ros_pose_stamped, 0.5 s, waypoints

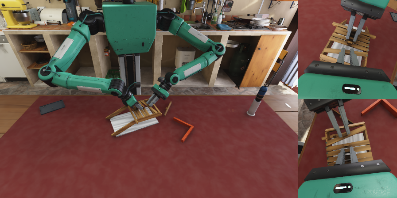R 477 -29 99, -10 57 -81, 98 17 0, 17. L 462 36 100, 29 -75 -59, -93 -36 0, 17. Base. Camera 1194 -165 700, -77 21 -60, 25 97 1
right_pose: {position: {x: 0.4765, y: -0.0291, z: 0.0995}, orientation: {x: -0.612, y: -0.729, z: -0.195, w: 0.235}}
right_gripper: {position: 0.0166}
left_pose: {position: {x: 0.4620, y: 0.0362, z: 0.0995}, orientation: {x: 0.736, y: -0.506, z: 0.372, w: 0.254}}
left_gripper: {position: 0.0166}
base: {forward: 0.0000, left: 0.0000, turn_left: 0.000}

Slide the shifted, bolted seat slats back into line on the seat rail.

right_pose: {position: {x: 0.4772, y: -0.0276, z: 0.0957}, orientation: {x: -0.614, y: -0.727, z: -0.196, w: 0.235}}
right_gripper: {position: 0.0085}
left_pose: {position: {x: 0.4616, y: 0.0361, z: 0.0930}, orientation: {x: 0.739, y: -0.510, z: 0.362, w: 0.250}}
left_gripper: {position: 0.0000}
